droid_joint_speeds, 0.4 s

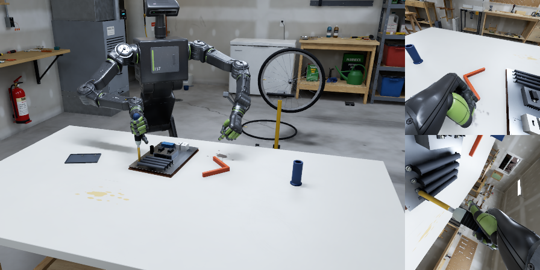R joints 43 47 -60 99 -17 -58 2, 623 -326 929, 61 -75 -25, 77 64 -4, 0, tips 65 96 78, 21 30 70, 5 29 61, -11 28 55, -27 37 70. L joints 74 30 -95 58 119 -31 13, 638 95 857, -17 -61 -77, -98 15 10, 0, tips 21 -44 80, 17 -47 124, 6 -44 74, -10 -40 66, -22 -38 60. Torso joints 424. Base. Camera 2039 -587 1476, -86 36 -36, 39 92 0

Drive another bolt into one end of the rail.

[0.06, 0.03, 0.03, 0.07, 0.11, -0.04, -0.09, 0.99, 0.000, 0.000, 0.000, 0.000, 0.000, 0.000, 0.000, 0.000, 0.000, 0.000, 0.000, 0.000, 0.000, 0.000, 0.000, 0.00, 0.00, 0.00, -0.01, 0.00, 0.00, 0.00, 1.00, 0.000, 0.000, 0.000, 0.000, 0.000, 0.000, 0.000, 0.000, 0.000, 0.000, 0.000, 0.000, 0.000, 0.000, 0.000, 0.000, 0.000, 0.000, 0.000]
